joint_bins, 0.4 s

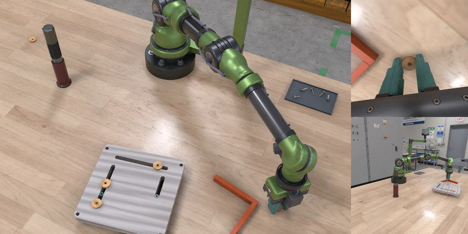R joints -51 73 8 32 -35 90 -16, 363 492 13, 0 0 -100, -71 70 0, 24. Camera 917 466 957, -57 -28 -77, -44 90 1

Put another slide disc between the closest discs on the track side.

138 101 128 161 132 120 134 55
